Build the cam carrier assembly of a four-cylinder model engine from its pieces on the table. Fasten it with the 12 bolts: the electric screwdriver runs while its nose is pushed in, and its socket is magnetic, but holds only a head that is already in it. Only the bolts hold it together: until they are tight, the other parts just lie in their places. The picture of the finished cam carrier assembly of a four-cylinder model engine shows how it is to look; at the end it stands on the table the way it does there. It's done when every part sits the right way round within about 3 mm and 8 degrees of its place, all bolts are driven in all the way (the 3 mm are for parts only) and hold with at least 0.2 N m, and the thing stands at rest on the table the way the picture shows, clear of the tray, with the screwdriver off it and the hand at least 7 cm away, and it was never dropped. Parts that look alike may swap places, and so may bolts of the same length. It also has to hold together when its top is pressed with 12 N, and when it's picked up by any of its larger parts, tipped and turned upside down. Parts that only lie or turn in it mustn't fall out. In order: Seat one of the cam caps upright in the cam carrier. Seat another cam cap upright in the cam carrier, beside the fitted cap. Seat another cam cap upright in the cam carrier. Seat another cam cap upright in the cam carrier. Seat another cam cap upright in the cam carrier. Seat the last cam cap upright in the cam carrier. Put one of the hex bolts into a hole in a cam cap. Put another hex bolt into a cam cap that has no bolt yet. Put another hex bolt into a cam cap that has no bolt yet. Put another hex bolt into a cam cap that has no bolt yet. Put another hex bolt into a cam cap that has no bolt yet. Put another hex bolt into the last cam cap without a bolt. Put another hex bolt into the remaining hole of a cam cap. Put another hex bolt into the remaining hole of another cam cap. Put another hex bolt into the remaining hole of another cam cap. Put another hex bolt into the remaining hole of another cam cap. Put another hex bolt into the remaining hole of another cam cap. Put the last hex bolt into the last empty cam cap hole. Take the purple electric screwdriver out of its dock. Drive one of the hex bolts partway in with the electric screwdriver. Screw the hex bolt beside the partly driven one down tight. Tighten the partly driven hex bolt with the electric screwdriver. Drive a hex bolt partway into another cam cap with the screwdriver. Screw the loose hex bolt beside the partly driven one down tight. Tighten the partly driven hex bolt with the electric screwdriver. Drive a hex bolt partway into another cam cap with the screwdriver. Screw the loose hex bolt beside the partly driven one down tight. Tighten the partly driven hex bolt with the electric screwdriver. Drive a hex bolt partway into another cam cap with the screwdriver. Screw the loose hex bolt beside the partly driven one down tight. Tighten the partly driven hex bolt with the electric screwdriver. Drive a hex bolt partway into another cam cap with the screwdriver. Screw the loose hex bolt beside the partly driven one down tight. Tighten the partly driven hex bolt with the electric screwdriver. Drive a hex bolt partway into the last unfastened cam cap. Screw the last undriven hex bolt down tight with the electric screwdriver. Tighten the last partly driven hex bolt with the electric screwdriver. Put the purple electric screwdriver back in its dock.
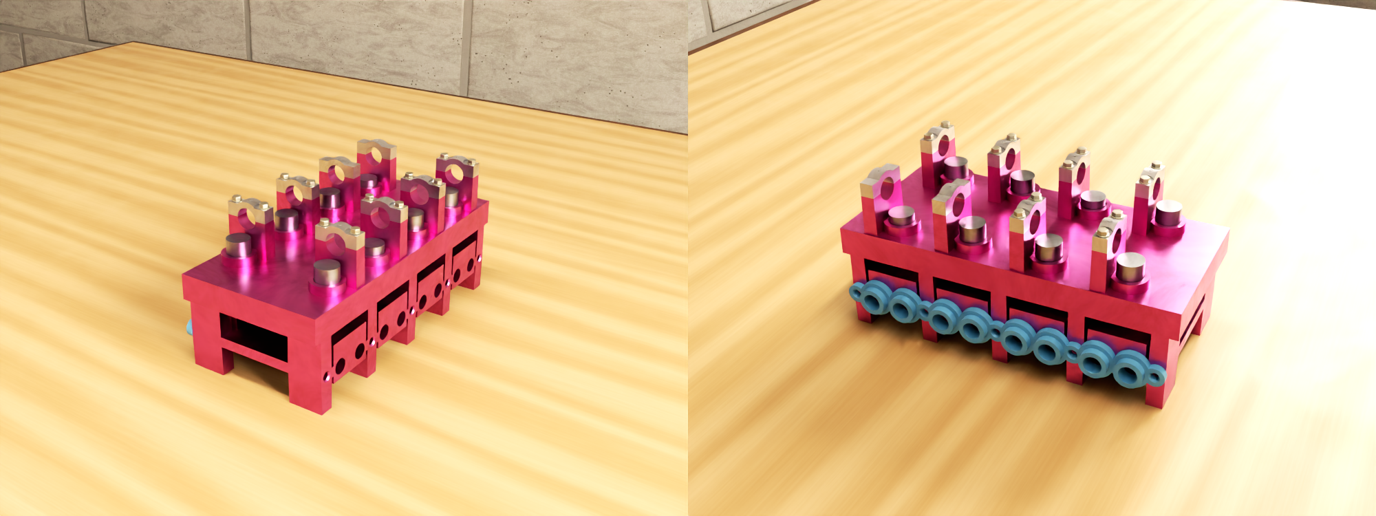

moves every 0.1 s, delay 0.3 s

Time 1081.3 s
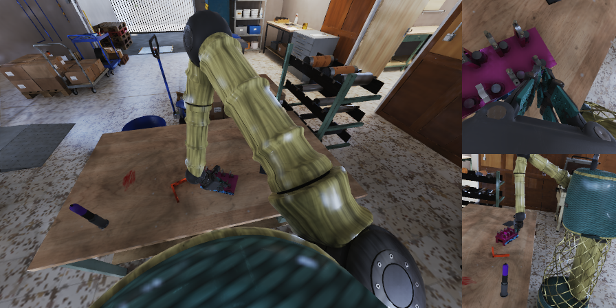C546 R491686365547584526551498414006e490520363 E473547

R498500500500500500500
hold
hold
R500499500
hold
